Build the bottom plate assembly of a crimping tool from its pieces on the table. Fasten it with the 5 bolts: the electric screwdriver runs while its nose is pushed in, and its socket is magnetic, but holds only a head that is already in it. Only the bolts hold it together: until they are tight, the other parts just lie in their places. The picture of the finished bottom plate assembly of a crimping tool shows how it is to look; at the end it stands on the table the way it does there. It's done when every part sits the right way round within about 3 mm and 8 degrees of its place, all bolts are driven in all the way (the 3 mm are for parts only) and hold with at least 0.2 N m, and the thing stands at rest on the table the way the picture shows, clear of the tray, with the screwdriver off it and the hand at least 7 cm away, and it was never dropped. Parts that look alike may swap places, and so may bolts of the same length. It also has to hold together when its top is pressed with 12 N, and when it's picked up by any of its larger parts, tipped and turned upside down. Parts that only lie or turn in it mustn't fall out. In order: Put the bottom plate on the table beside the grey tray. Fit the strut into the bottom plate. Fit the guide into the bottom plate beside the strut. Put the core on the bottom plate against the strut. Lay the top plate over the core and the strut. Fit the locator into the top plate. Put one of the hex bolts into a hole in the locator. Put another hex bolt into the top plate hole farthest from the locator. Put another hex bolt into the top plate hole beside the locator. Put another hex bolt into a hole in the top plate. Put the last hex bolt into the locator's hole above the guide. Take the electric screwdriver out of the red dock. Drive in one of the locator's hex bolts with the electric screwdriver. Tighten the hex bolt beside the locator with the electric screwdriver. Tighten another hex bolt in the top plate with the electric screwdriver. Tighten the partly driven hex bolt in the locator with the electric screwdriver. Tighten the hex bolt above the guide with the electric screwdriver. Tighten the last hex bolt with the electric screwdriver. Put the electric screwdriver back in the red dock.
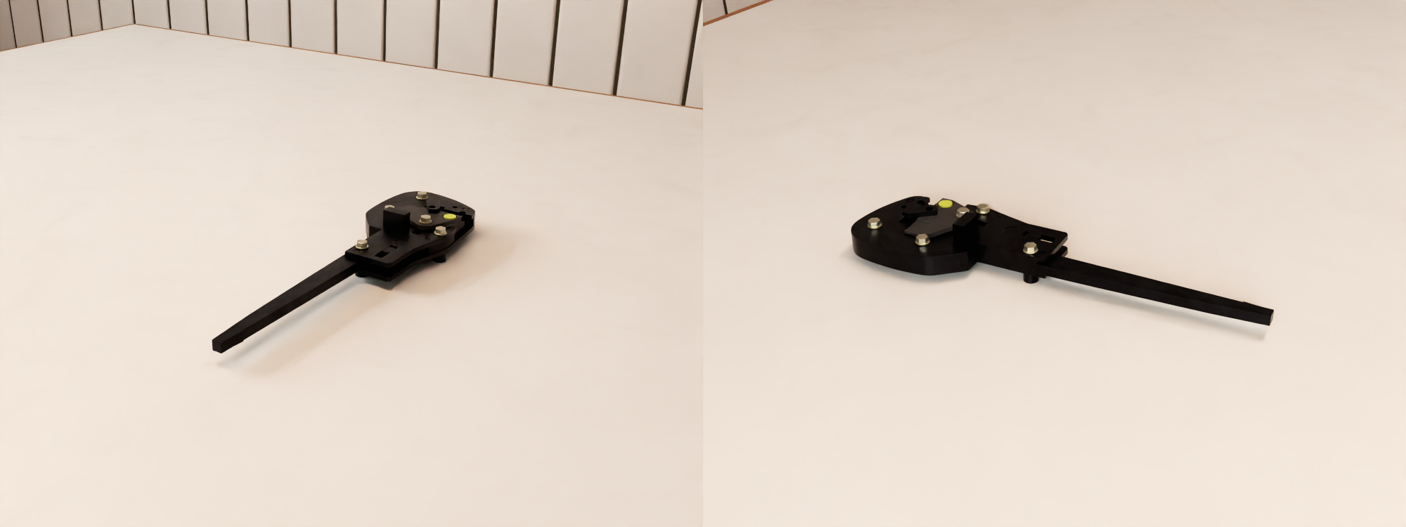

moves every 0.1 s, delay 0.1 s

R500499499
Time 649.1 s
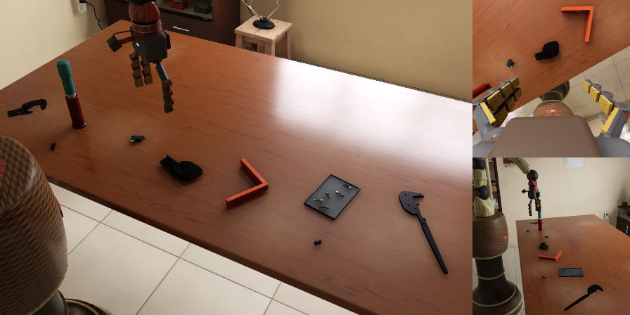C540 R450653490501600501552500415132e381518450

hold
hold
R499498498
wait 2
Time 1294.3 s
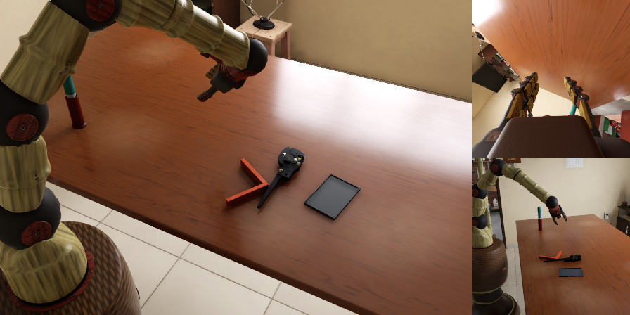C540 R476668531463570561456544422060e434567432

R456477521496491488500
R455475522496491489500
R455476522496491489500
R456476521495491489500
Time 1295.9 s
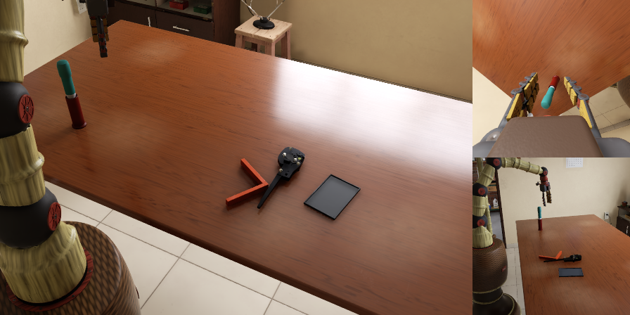C540 R397650557491598517531519407060e399562444

R445507502492488493500
R448507501492489494500
R454506501493489495500
R465504500494492497500
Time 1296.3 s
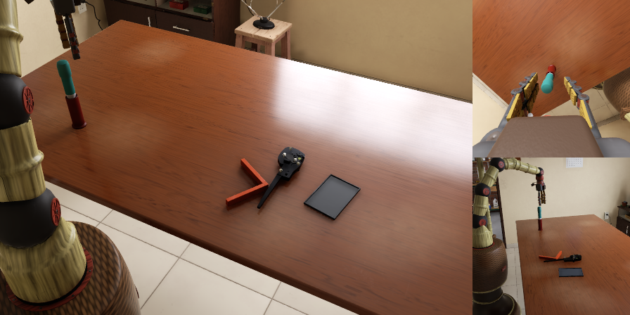C540 R375654559499600504548504412060e390567454

R477501499496495498500
R488500498498497500500
R495499498
hold
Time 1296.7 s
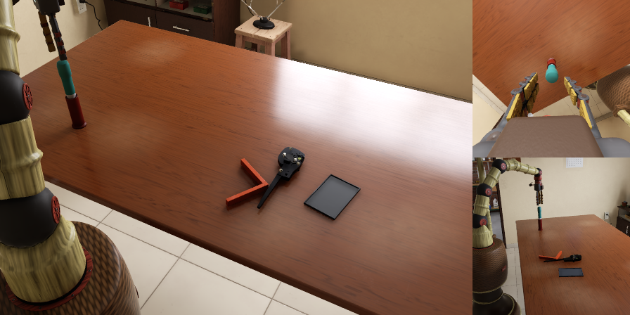C540 R369655559501600500552500415060e387569457

hold
hold
hold
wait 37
R500500498
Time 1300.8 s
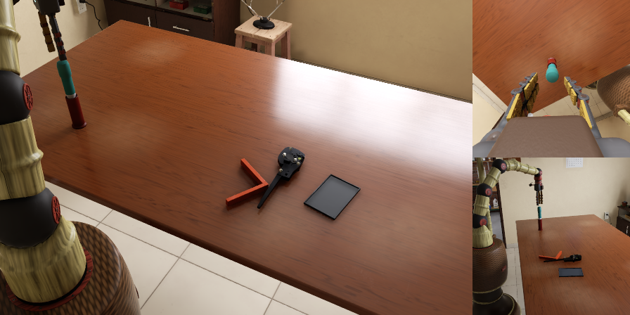C540 R369655559500600500552500415060e387569457

R500503498
R500508498
R499512498
R499514498
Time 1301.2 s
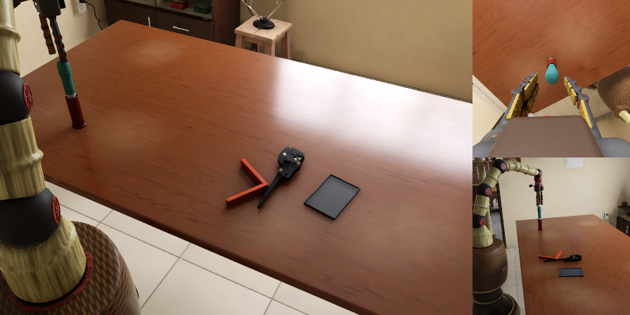C540 R369658559500600500552500415060e387569458

R499515499
R500516498
R500517498
R500516499
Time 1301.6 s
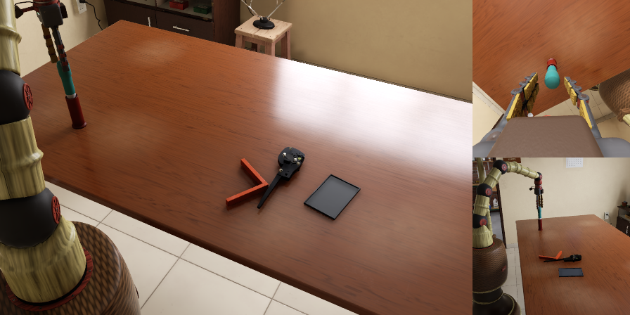C540 R369666559500600500552500415060e387571459

R500515499
R500511498
R499507498
hold
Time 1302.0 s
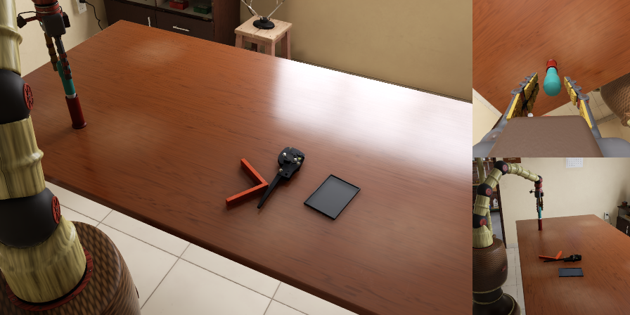C540 R369671559500600500552500415060e386572461

hold
R500498498
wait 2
R500498499500500500460
hold
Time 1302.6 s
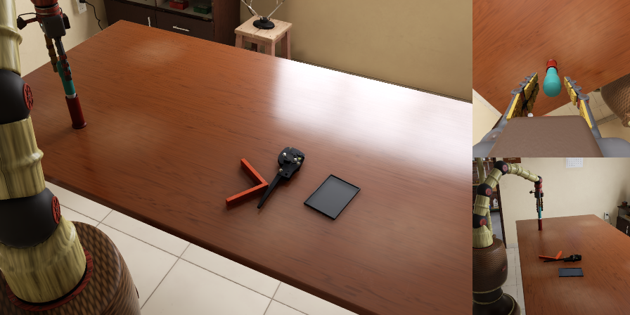C540 R369672559500600500552500415060e386572461

hold
hold
hold
hold
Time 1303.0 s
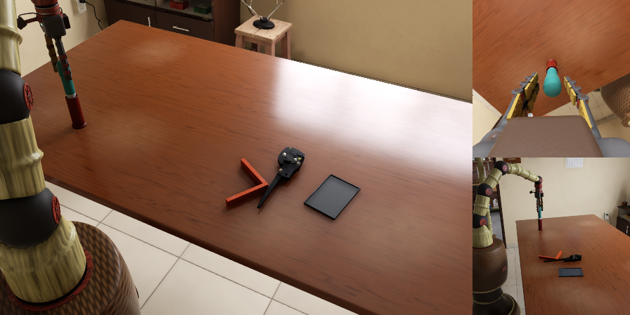C540 R369672559500600500552500415051e386572461

hold
hold
hold
hold
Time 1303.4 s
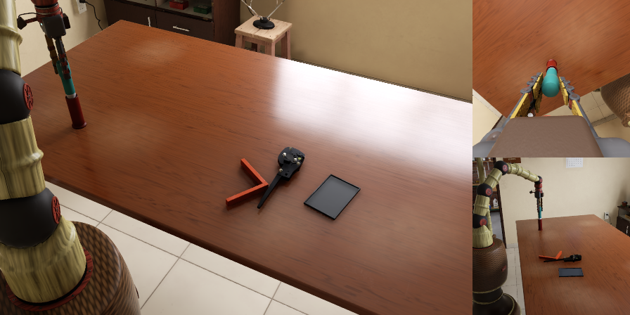C540 R369672559500600500552500415036e386572461

hold
hold
hold
hold
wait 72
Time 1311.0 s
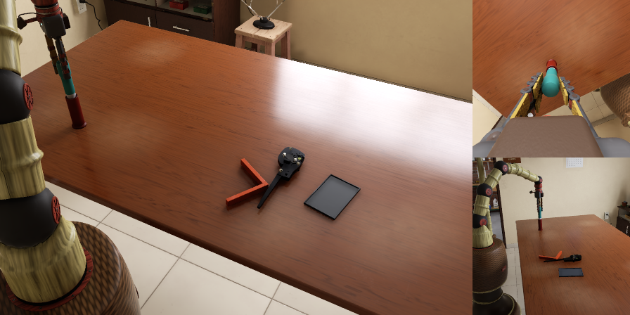C540 R369672559500600500552500415036e386572461

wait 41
R500497499
R500495499
R500491498
R500486498
R500479498
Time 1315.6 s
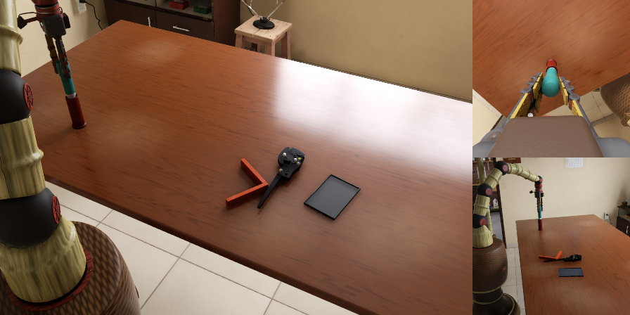C540 R369670559500600500552500415036e387571460

R500474498
R499469498
R499465499
R499460499
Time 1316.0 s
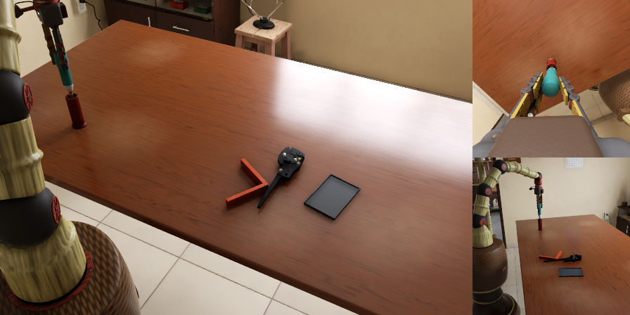C540 R369660559500600500552500415036e387569458

R500457499
R502459498
R506466497
R516475494
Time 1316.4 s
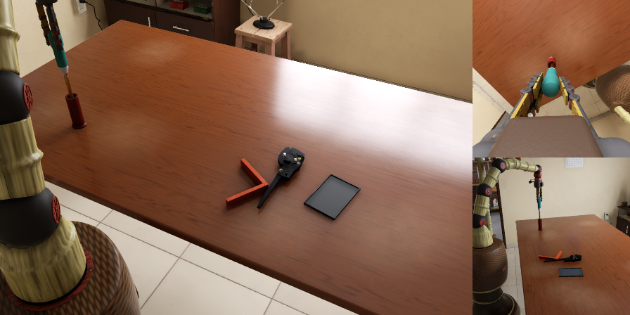C540 R369644559500600501552500415036e388567455

R526483491
R538492487
R546499484
R549504483
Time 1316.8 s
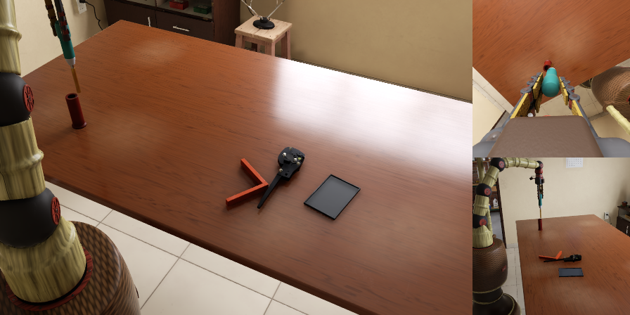C540 R382639555500600501552501415036e393564450

R548504484500500499500
R548503484
R550504484
R552504483
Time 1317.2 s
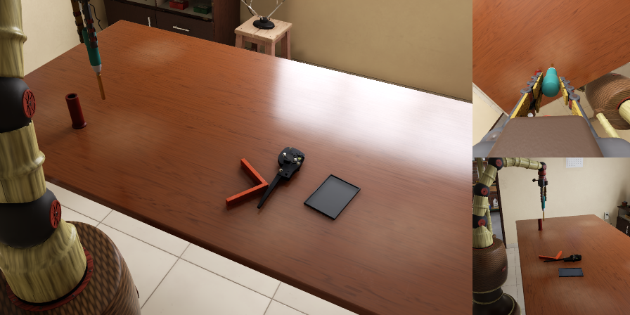C540 R402642549500600501552501415036e400561444

R552505482
R550504483
R548504483
R549503483
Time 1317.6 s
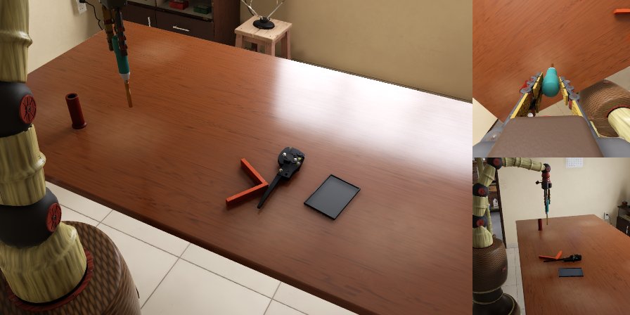C540 R424645543500600501552501415036e406560440

R551504483
R552504482
R553504482
R553504482
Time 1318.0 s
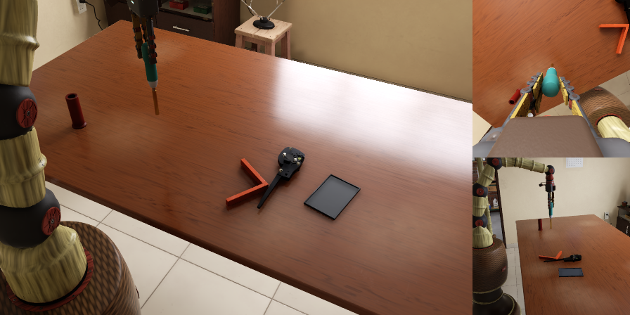C540 R445648536500600501552501415036e412560438

R553504483
R551504484
R548504484
R548503483
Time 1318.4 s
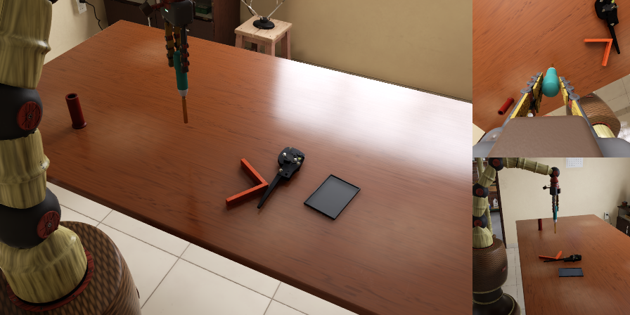C540 R467651530500600501552501415036e419562439

R550503482
R552503482
R552504483
R550504484
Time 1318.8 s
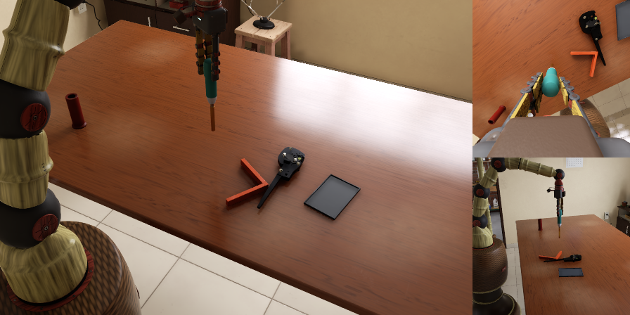C540 R488654523500600501552501415036e428565440

R548503484
R549503484
R550504483
R551505483
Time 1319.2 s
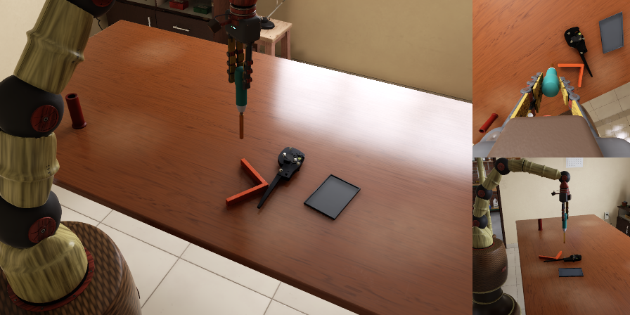C540 R509656517500600501552501415036e439570442

R552505483
R551505484
R550505484
R542505485
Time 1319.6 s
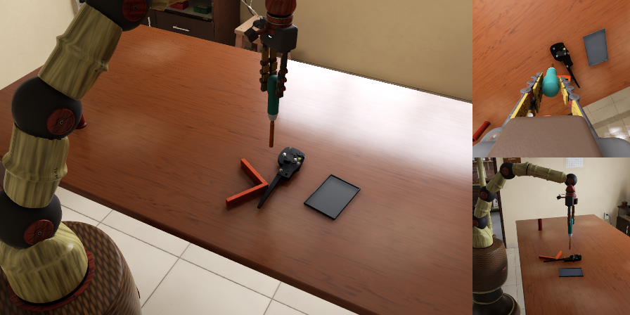C540 R531659510499600501552501415036e452577444

R533504487
R521503491
R511502495
R504501497
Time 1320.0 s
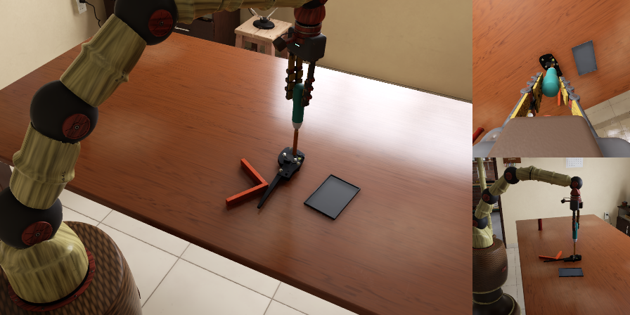C540 R544662506500600501552501415036e459582444

R501499498
hold
hold
hold
hold
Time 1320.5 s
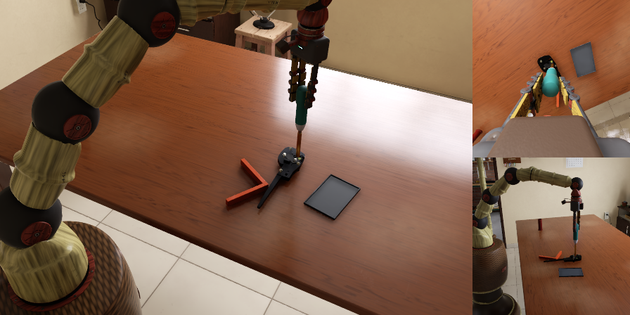C540 R544663506500600501552501415036e459582444

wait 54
R499498497500500501500
R499498494501500502500
R499499493
R499499493502500501500
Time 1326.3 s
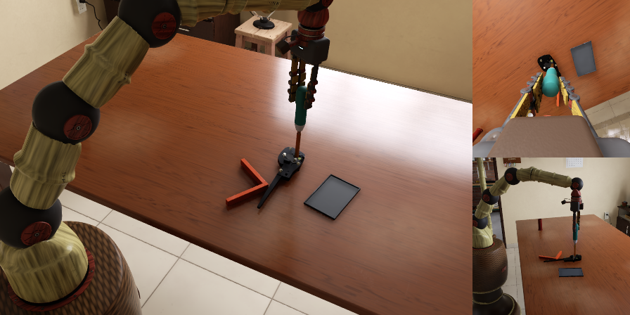C540 R544663505499600502552502415036e459582444

R498500495
R499500497
R499500499
hold
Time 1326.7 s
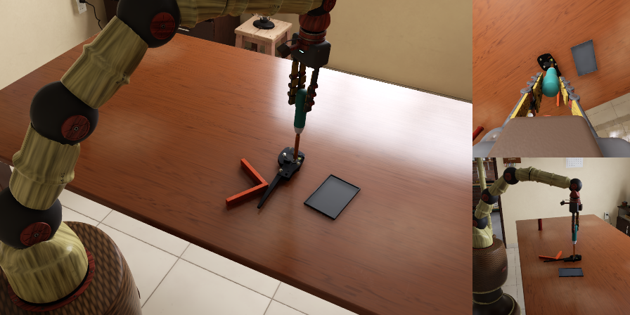C540 R544664504498600503552503415036e459582443

R499499499
R498498498
hold
R498497499
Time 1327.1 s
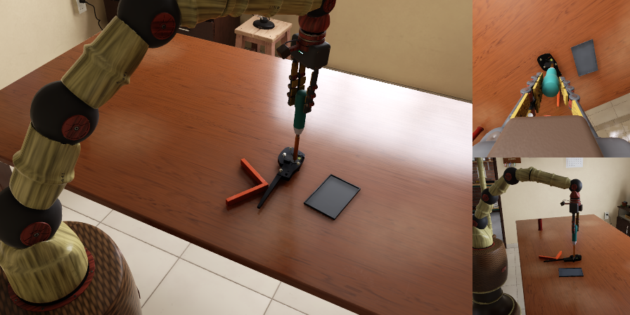C540 R544665504498600503552503415036e459581443

hold
hold
hold
hold
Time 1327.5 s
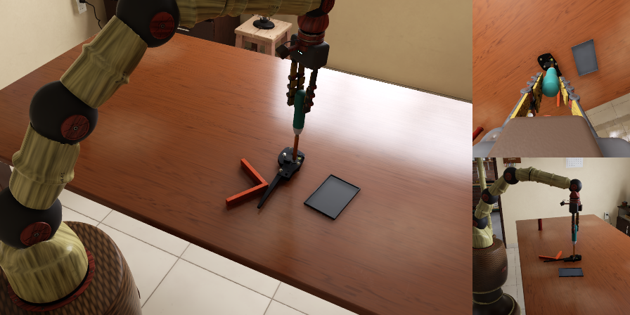C540 R543665504498600503552503415036e459581443

hold
hold
hold
hold
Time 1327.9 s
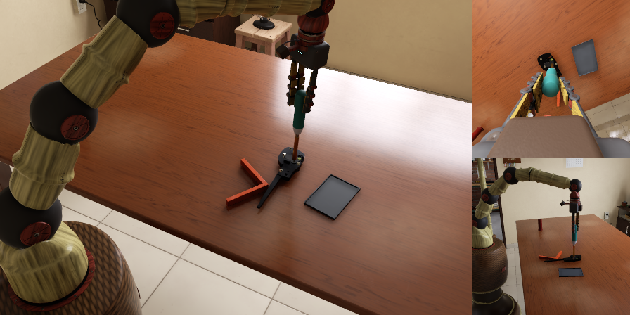C540 R543665504498600503552503415036e459581443

hold
R499498499
R499500499
R499503499
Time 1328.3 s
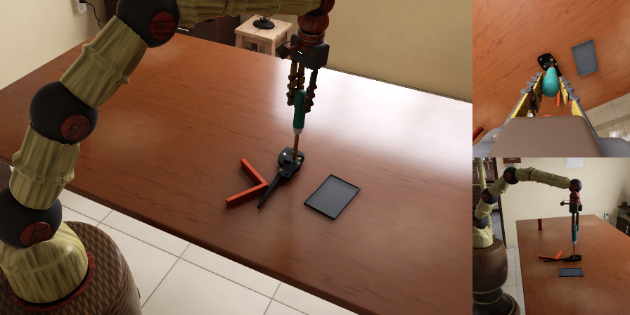C540 R543665504498600503552503415036e459581443

R499505499
R499507499
R500506499
hold
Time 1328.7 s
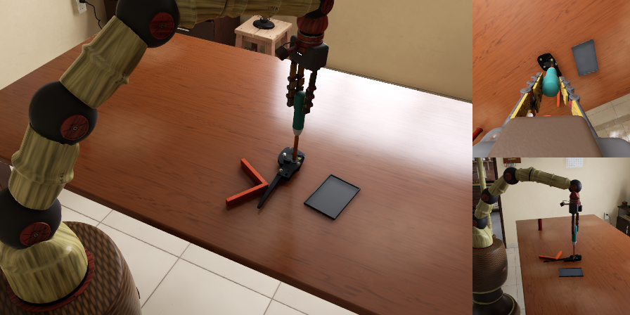C540 R543666504498600502552503415036e459582443

R499505498
R499506498
hold
R499506499
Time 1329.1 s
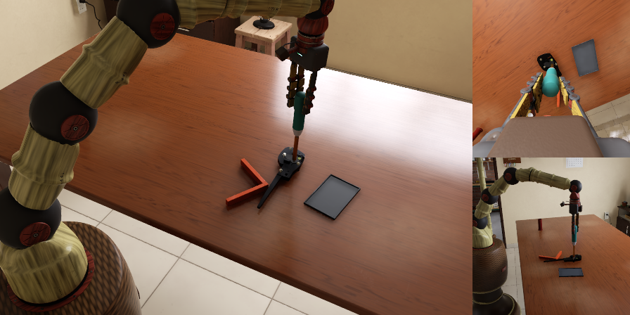C540 R543666504498600503552503415036e460582443

hold
hold
hold
hold
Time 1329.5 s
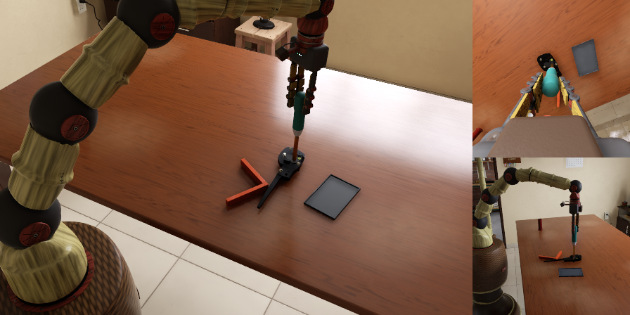C540 R543666504498600502552503415036e460582444

hold
hold
R499506498
hold
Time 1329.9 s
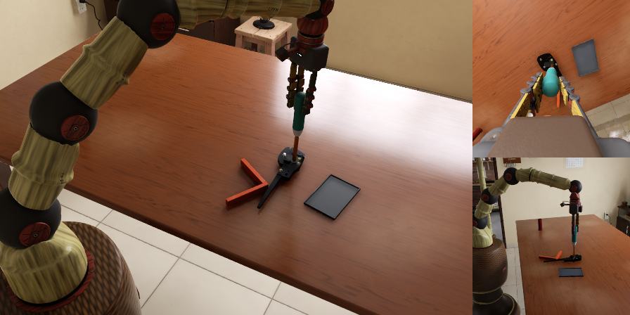C540 R543667504498600502552503415036e460582444

hold
R499506499
hold
R499506499
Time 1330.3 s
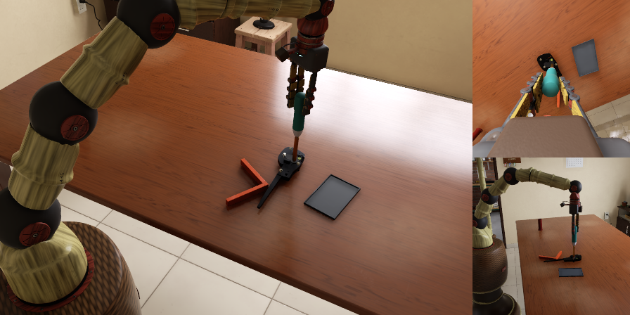C540 R543667504498600502552503415036e460582444

hold
R499506498
hold
hold
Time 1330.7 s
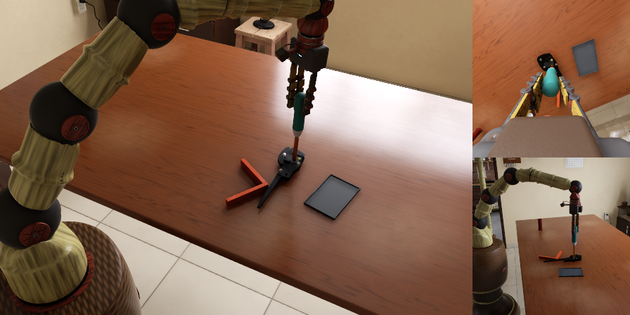C540 R543667504498600502552503415036e460582444

hold
hold
R497503499500500499500
R495499500500500498500
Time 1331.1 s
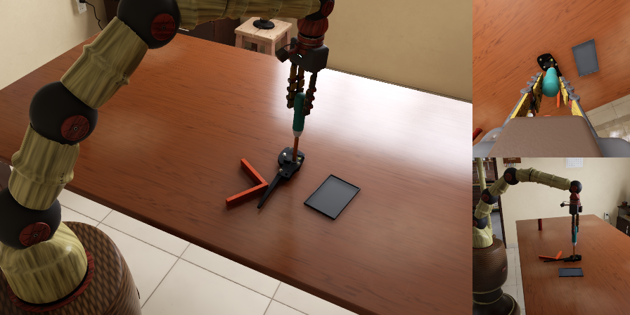C540 R543667504498600502552503415036e459582444

R494496500499500497500
R495494499500500497500
R497492498
R499489497
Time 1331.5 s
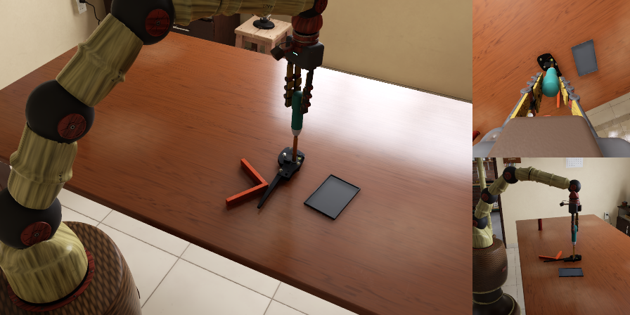C540 R541666505502600501553500415036e456580443

R499489498
hold
hold
hold
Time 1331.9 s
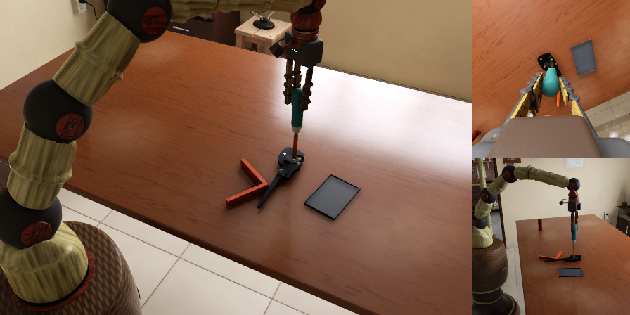C540 R541664504502600502552500415036e456579443

hold
hold
hold
hold
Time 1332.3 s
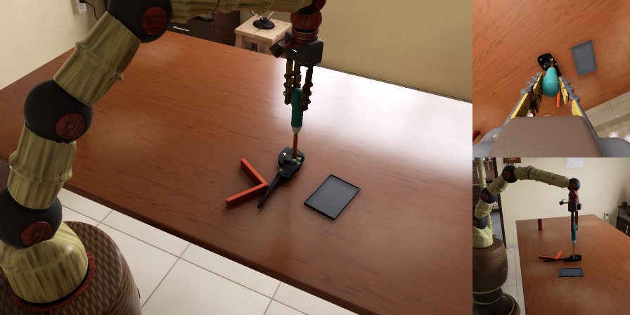C540 R541664504502600502553500415036e456579443

hold
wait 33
R499496501
R497495504500500501500
R494495510500500502500
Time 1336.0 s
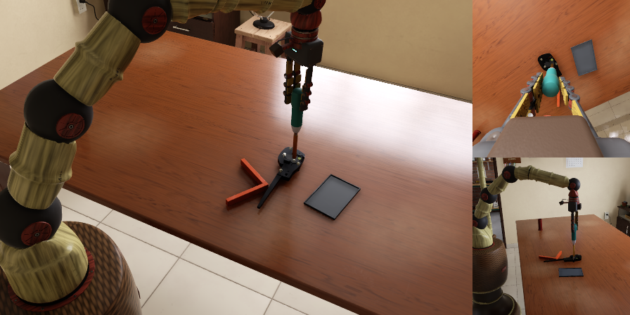C540 R541663505501600502553501415036e456579443

R492496514501500502500
R493496513501500502500
R495497509501500502500
hold
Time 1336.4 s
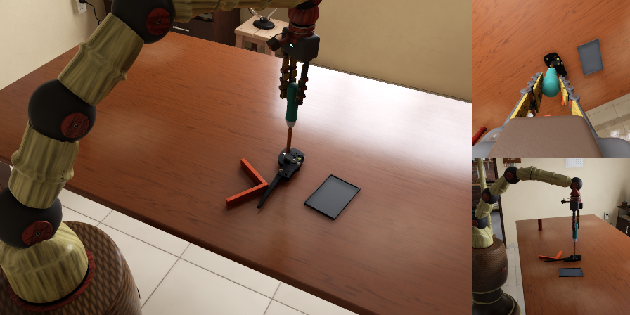C540 R538663511498600502553503415036e457581446

R499497500
hold
hold
hold
hold
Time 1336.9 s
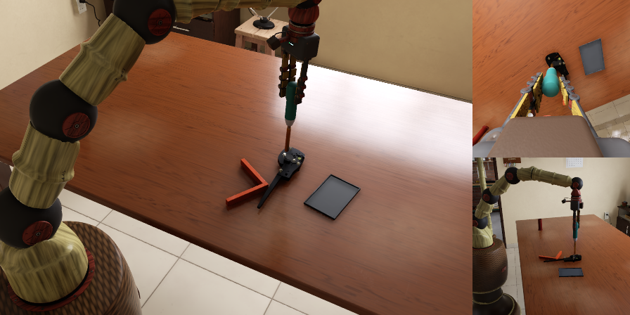C540 R538663511498600502552503415036e457582446

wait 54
R498498498
R496499497
R495500496
R496499497
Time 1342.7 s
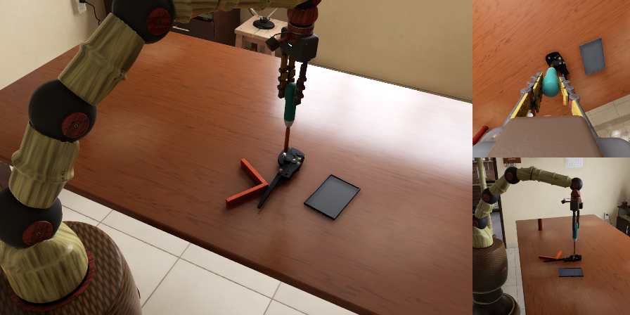C540 R537664511498600502552503415036e456581446

R497499497
R498500498
R499501498
R500500499
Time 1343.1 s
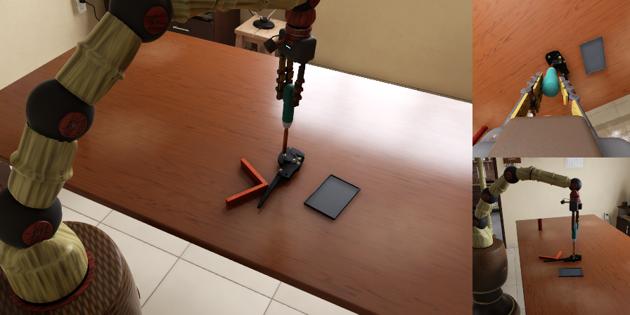C540 R536665511498600502552503415036e456580445

R499500498
hold
R498498497
hold
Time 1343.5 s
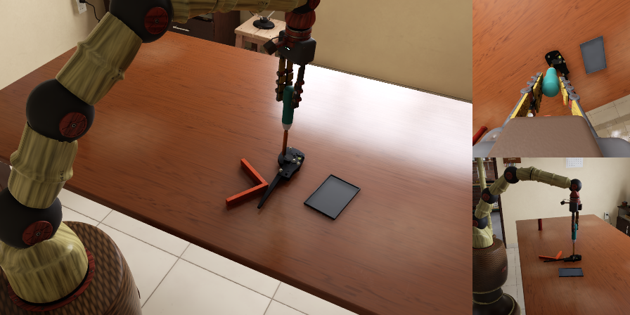C540 R536666510498600502552503415036e456580445

hold
R499497498
hold
hold
hold
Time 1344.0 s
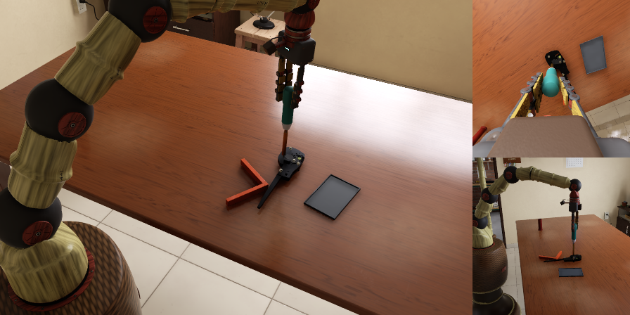C540 R536666510498600502552503415036e455580445

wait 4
R499500499
R499503499
R499505499
R499507498
R500506498
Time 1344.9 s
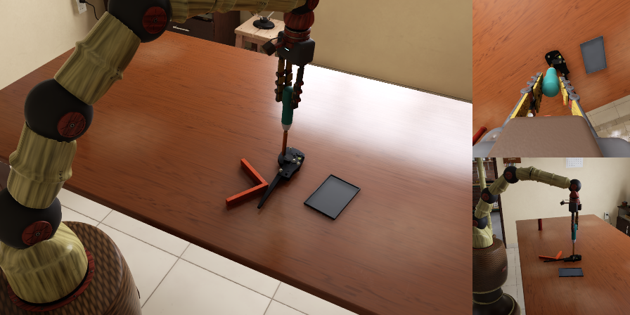C540 R536666510498600502552503415036e455580445

R500505499
R499506499
hold
hold
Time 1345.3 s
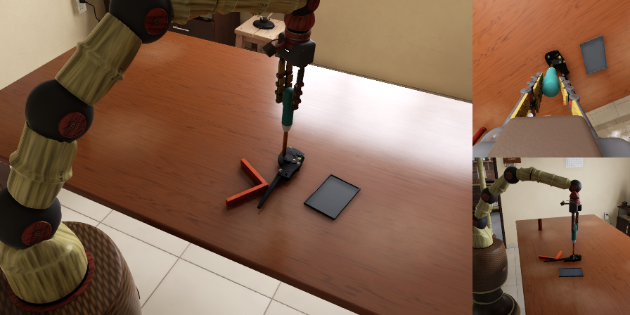C540 R536667510498600502552503415036e456581446

R499506498
hold
hold
R499506499
